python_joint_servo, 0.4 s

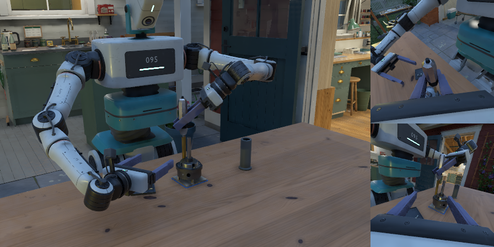R joints 58 35 -73 47 -28 108 -111, 424 -148 112, -53 85 -6, 85 53 1, 100. L joints 80 37 -78 102 -54 70 119, 356 -19 189, -38 -66 -65, -86 51 0, 30. Torso joints 299. Base. Camera 1305 -593 540, -81 51 -30, 54 84 -1
right.servo_j([1.020, 0.611, -1.274, 0.822, -0.491, 1.888, -1.942])
right.gripper.move(0.100)
left.servo_j([1.396, 0.638, -1.370, 1.778, -0.951, 1.219, 2.070])
left.gripper.move(0.030)
torso.move(0.299)
base.move(0.000, 0.000, 0.000)

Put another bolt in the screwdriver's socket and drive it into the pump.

right.servo_j([1.021, 0.609, -1.274, 0.819, -0.491, 1.890, -1.941])
left.servo_j([1.383, 0.637, -1.376, 1.775, -0.957, 1.215, 2.060])
left.gripper.move(0.000)
